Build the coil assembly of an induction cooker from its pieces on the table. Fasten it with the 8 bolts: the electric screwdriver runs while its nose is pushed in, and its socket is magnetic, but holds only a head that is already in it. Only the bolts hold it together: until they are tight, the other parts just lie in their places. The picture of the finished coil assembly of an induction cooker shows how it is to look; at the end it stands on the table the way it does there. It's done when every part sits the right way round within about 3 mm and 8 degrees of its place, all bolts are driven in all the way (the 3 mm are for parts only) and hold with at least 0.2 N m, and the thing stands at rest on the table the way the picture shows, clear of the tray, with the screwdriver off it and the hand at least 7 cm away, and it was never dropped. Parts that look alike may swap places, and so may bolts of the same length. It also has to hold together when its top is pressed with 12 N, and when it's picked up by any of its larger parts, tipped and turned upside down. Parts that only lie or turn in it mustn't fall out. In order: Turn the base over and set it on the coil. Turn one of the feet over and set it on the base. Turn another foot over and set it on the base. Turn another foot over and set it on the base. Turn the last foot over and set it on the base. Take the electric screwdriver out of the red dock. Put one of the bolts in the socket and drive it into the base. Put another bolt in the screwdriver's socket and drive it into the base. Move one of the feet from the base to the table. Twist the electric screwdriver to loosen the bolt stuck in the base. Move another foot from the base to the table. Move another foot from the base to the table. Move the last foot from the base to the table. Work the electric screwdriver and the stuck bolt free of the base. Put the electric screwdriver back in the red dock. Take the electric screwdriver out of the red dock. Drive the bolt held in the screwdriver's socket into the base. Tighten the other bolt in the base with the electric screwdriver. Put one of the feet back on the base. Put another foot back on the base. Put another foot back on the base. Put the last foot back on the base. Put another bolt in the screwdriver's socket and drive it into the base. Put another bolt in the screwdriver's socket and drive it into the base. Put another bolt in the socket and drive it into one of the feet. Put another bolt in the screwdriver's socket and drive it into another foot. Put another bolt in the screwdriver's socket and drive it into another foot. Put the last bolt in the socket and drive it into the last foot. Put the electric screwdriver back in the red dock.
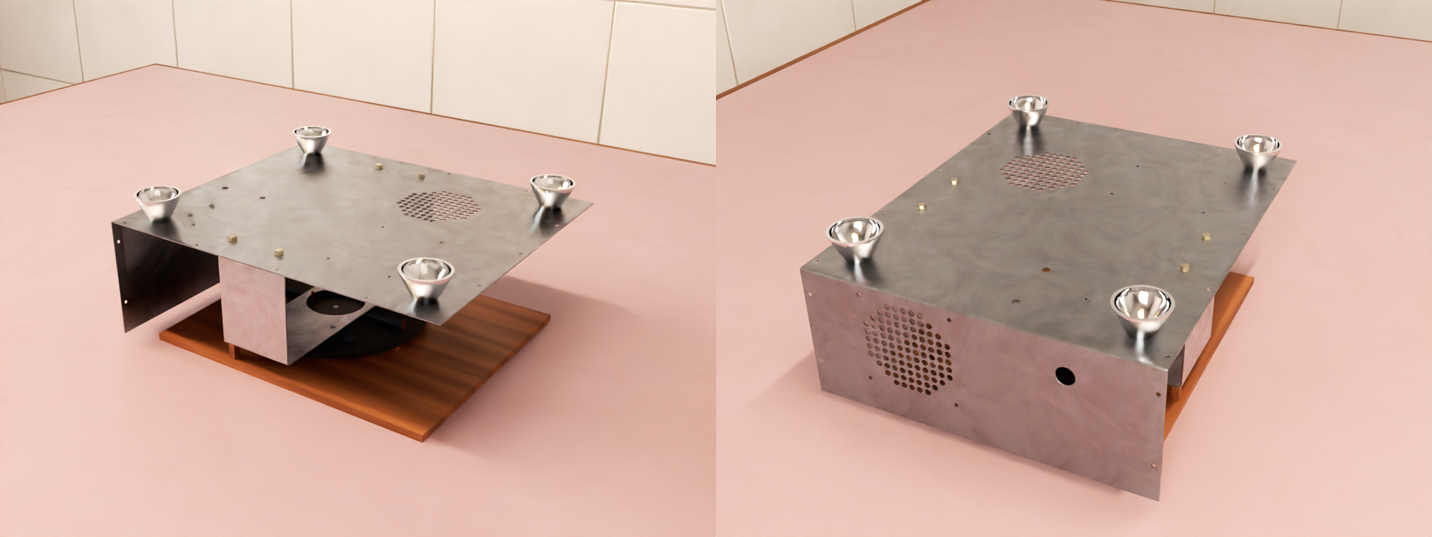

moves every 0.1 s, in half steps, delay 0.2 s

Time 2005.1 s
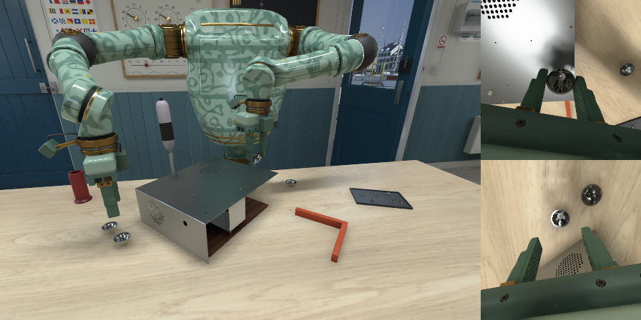C521 R433568354500600501456499590054e395484409 L518561402497600504579500561035e585489420

L584554524
L583558522
L600578527
L502500496500500500500 B500500500
L486488492497502507500
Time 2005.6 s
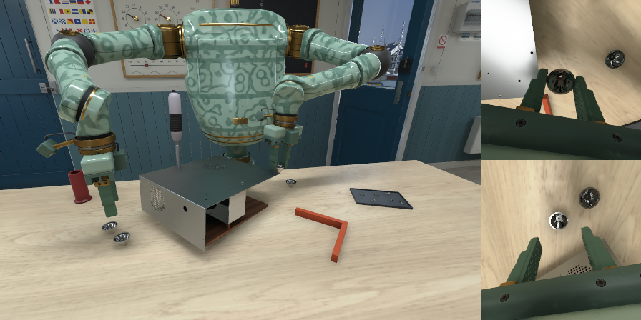C521 R433568354500600501456499590054e395484409 L532569406495600503580503560035e600494429

hold
hold
hold
hold
hold
